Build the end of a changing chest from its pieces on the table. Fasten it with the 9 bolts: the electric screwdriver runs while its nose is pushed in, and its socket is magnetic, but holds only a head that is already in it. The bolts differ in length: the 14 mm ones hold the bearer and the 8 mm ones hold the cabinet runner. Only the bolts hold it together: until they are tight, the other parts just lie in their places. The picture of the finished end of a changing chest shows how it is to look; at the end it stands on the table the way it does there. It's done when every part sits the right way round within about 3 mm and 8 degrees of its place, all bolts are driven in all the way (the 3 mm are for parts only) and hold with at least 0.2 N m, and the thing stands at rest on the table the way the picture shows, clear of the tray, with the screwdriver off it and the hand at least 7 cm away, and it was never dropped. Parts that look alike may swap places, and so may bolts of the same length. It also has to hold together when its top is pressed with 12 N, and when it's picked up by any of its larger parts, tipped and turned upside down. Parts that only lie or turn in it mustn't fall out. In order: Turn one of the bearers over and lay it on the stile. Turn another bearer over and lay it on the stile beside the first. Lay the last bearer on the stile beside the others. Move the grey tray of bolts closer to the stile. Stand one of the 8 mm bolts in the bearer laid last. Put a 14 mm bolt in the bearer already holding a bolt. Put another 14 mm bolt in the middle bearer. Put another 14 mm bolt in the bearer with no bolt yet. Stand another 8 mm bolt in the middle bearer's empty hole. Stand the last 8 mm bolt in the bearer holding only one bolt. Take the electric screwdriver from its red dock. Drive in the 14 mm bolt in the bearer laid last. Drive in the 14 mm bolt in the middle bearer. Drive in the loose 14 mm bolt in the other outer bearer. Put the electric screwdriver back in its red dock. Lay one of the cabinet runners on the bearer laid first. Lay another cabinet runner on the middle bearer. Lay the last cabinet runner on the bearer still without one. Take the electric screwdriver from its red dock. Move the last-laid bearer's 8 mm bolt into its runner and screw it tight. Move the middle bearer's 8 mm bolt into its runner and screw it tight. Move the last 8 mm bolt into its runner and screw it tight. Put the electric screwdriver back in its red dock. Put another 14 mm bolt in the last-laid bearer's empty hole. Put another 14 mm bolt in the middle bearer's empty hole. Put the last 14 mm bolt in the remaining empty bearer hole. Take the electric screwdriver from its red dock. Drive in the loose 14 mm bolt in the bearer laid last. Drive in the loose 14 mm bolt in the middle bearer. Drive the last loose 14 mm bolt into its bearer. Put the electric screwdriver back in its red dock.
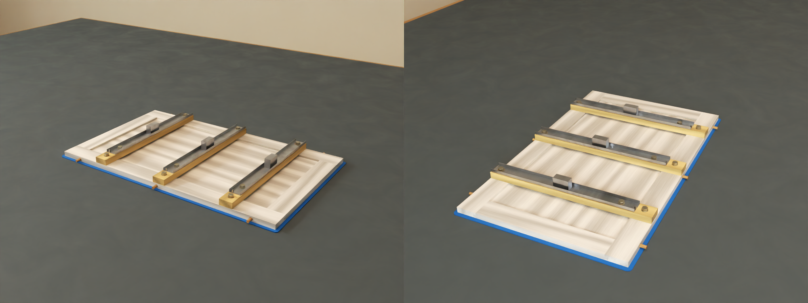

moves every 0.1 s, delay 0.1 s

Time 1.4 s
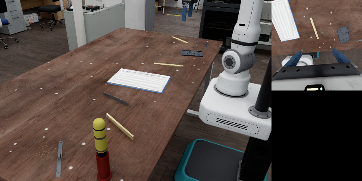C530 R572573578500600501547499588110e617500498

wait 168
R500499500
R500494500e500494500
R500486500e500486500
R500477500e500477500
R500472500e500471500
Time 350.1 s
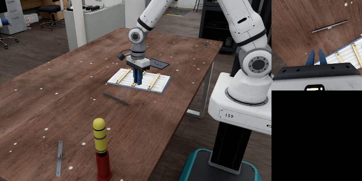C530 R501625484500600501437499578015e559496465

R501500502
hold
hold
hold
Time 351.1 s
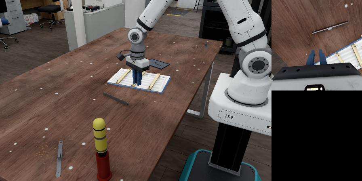C530 R501625484500600501437499578015e558496465

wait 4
R500496499
R500487497
R499475493
R498465485
R496459476500500500504
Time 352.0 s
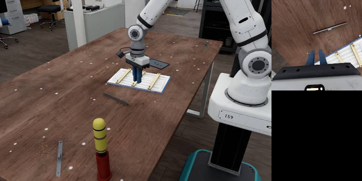C530 R501620482500600501437499578015e561494463

R492460466
R490464460500501500509
R488469456
R488472453500501500508
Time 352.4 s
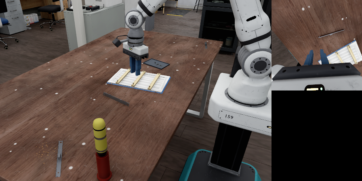C530 R498605470499600501437499578024e570489455

R488477451
R487480450500501500508
R485482450
R484484449499501500508
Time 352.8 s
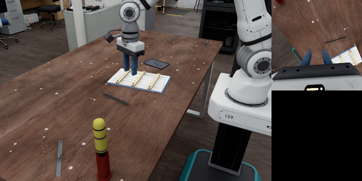C530 R493594450499600501438499579040e572487448

R486486448499502500500
R488487447499502500507
R489489447500502500500
R487491447500503500504
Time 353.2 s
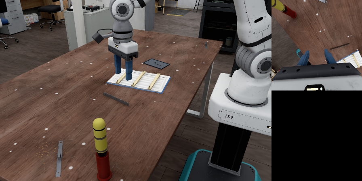C530 R488588429500600501440499580055e570488441

R486491447499503500500
R486491447499504500500
R487494448499504500500
R486497447500505500500
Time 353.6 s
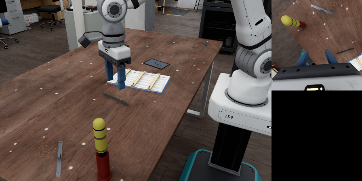C530 R482584407500600501444499583059e565492433

R485498448500505500500
R486499449500505501500
R489500454499505501500
R492502462499504500500
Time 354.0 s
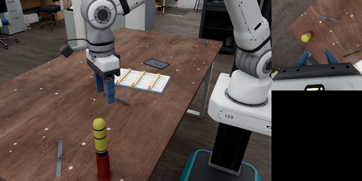C530 R476583386500600501449499586059e557499422

R494506475499503500500
R497508486
R499505494
hold
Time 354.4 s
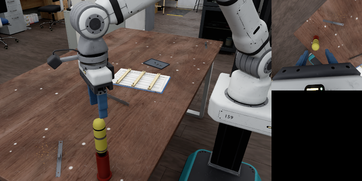C530 R474585374500600501453499588059e553504416

R500500500500500500500
hold
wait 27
R500504499
R500513498
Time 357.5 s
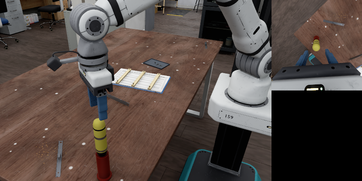C530 R474586374500600501453499588059e553504416

R500521498
R499526499
R499528500
R500529501
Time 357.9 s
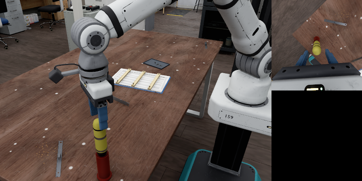C530 R474595373500600501453499589059e551506415

R500529500
R500529500
R500525500
R500519500
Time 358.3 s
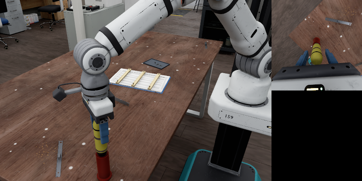C530 R473607373500600501453499589059e548509413

R500512501
hold
R500501500
hold
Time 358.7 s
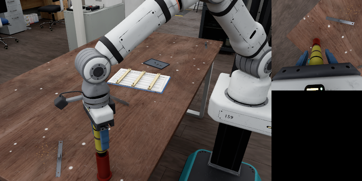C530 R473611373500600501454499589059e547511412

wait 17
R500500500500500500460
R500500500500500500460
R500499500500500500460
R500499500500500500460
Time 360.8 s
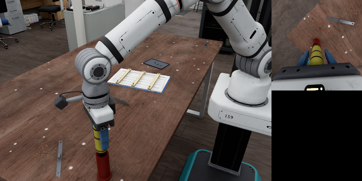C530 R473611373500600501454499589050e547511412

R500499500500500500460
hold
hold
R499493501
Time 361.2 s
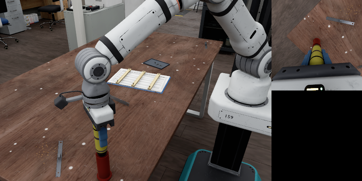C530 R473611373500600500453500589034e547511412

R499482501
R500468500
R501459499
R501456500
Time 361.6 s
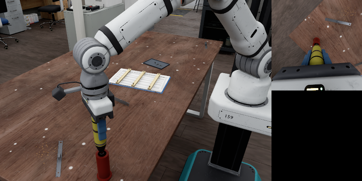C530 R473603373500600501454499589034e548509413

R501456501
R501462504
R501469508500501500500
R502478521500504500500
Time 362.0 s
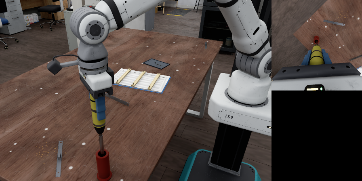C530 R474586374500600501453499589034e553505416

R505484537500506500500
R506489549500508500500
R506491552500509500500
R506493552500510500500
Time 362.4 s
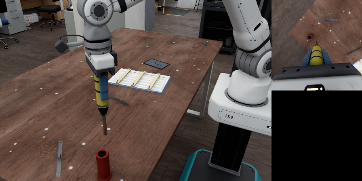C530 R475581389500600500462500592034e557499423

R505495553500510500500
R506497555501510500500
R506499556501511500500
R507500556500511500500
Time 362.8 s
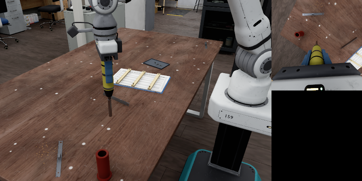C530 R477580411500600501475499597034e562493433

R507500557500511500500
R507500557500512499500
R508501556501512499500
R508502556501512500500
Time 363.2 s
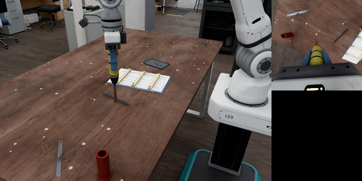C530 R480580434500600500492500600034e567490442

R508503557501512500500
R506503557500512500500
R503504557500512500500
R503504557500513500500
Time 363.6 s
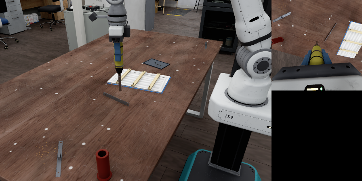C530 R483582457500600500509500600034e569489450

R505504558501513500500
R506504557501512500500
R507504556500512500500
R507506554500512500500
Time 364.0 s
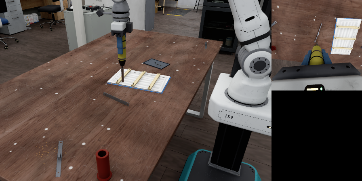C530 R485584481500600500526500597034e568490458

R507507553501512500500
R507511552501511500500
R505513552500511500500
R505516552500511500500
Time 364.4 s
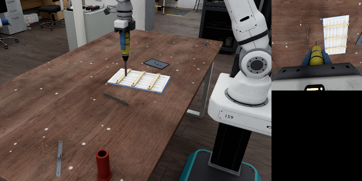C530 R488588502500600500542500591034e566492467

R505517552500510500500
R505520547501509500500
R504522539501507500500
R503521526501505500500
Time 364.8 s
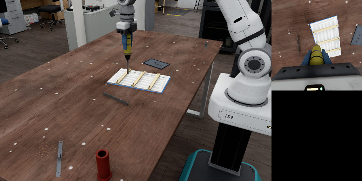C530 R489596523501600500554500584034e562498477

R501517515
R500511506500501500500
R500504502
hold
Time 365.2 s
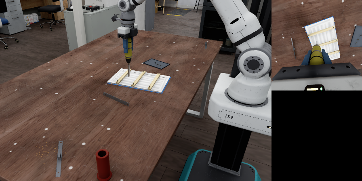C530 R490603529501600500557499582034e559502483

hold
hold
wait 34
R498498499
R494494498
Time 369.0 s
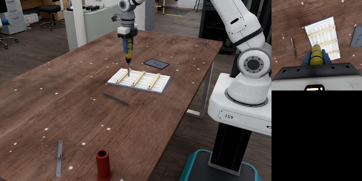C530 R490603529501600500557499582034e559502483

R487493496
R476495493
R470500492501500501500
R472505492
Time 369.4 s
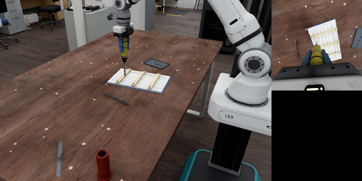C530 R483601527501600500557499582034e556504482

R480507494
R488509495
R494508497
R498504498
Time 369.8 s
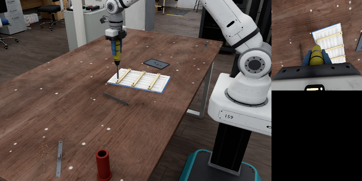C530 R475605524500600501557499582034e550508482

hold
R500499500
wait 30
R500499500
R500500500
R499501500
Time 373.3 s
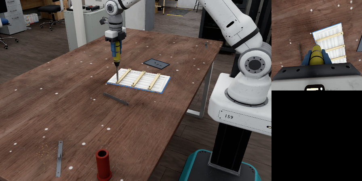C530 R475605524500600501557499582034e549509482

hold
R500500500
hold
R500500500
R500500499
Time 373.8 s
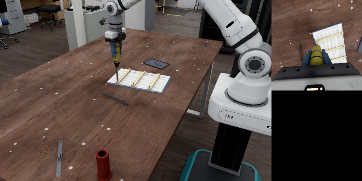C530 R475606524500600501557499582034e549509482

R500501499
R500502500
hold
R499503500
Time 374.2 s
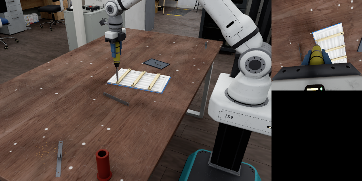C530 R475606524500600501557499582034e549510482

R500504500
hold
R500504500
hold
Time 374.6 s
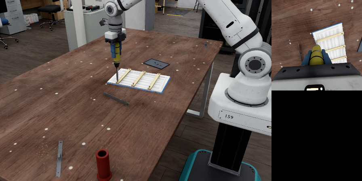C530 R475607524500600501557499582034e549510483

hold
R501504500
R500504500
hold
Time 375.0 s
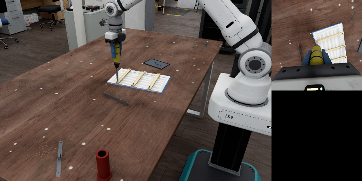C530 R475607524500600501557499582034e549510483

R499504500
hold
R500504500
hold
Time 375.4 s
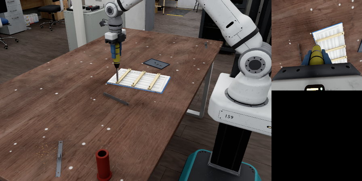C530 R475608524500600501557499582034e548510483

hold
hold
hold
R500504501
